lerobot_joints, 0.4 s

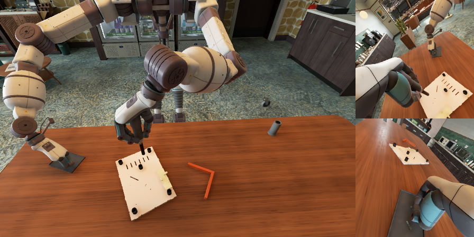R joints 70 64 -94 70 -47 39 100, 644 -508 773, 0 0 -100, 57 82 0, 0, tips 24 49 133, 28 68 135, 9 55 85. L joints 70 15 -48 81 66 -82 -27, 756 -78 1085, 4 6 -100, -26 96 5, 17, tips 23 -38 152, 34 -81 154, 8 -70 152. Torso joints 555. Base. Camera 1112 38 1487, -73 3 -68, 5 100 -2
{"right_j1.pos": 69.7, "right_j2.pos": 63.7, "right_j3.pos": -93.8, "right_j4.pos": 69.6, "right_j5.pos": -47.2, "right_j6.pos": 38.7, "right_j7.pos": 99.9, "right_grip.pos": 0, "right_thumb_x.pos": 24.4, "right_thumb_y.pos": 49.3, "right_thumb_z.pos": 132.8, "right_index_x.pos": 27.5, "right_index_y.pos": 68.0, "right_index_z.pos": 135.4, "right_middle_x.pos": 8.8, "right_middle_y.pos": 54.8, "right_middle_z.pos": 85.4, "left_j1.pos": 70.1, "left_j2.pos": 14.6, "left_j3.pos": -47.7, "left_j4.pos": 80.8, "left_j5.pos": 66.0, "left_j6.pos": -82.1, "left_j7.pos": -27.2, "left_grip.pos": 14, "left_thumb_x.pos": 23.0, "left_thumb_y.pos": -38.1, "left_thumb_z.pos": 152.3, "left_index_x.pos": 33.7, "left_index_y.pos": -80.6, "left_index_z.pos": 154.5, "left_middle_x.pos": 7.8, "left_middle_y.pos": -69.7, "left_middle_z.pos": 151.7, "t1.pos": 555.0, "forward.pos": 0.0, "left.pos": 0.0, "turn_left.pos": 0.0}

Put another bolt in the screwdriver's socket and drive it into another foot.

{"right_j1.pos": 69.6, "right_j2.pos": 63.7, "right_j3.pos": -93.9, "right_j4.pos": 69.6, "right_j5.pos": -47.2, "right_j6.pos": 38.7, "right_j7.pos": 99.9, "right_grip.pos": 0, "right_thumb_x.pos": 24.9, "right_thumb_y.pos": 54.3, "right_thumb_z.pos": 130.3, "right_index_x.pos": 28.0, "right_index_y.pos": 62.9, "right_index_z.pos": 132.9, "right_middle_x.pos": 8.8, "right_middle_y.pos": 54.7, "right_middle_z.pos": 86.3, "left_j1.pos": 70.1, "left_j2.pos": 14.6, "left_j3.pos": -47.7, "left_j4.pos": 80.8, "left_j5.pos": 66.1, "left_j6.pos": -82.1, "left_j7.pos": -27.2, "left_grip.pos": 2, "left_thumb_x.pos": 26.3, "left_thumb_y.pos": -68.2, "left_thumb_z.pos": 141.3, "left_index_x.pos": 30.1, "left_index_y.pos": -59.6, "left_index_z.pos": 146.4, "left_middle_x.pos": 8.5, "left_middle_y.pos": -62.8, "left_middle_z.pos": 148.8, "t1.pos": 555.2, "forward.pos": -0.1, "left.pos": 0.0, "turn_left.pos": 0.0}
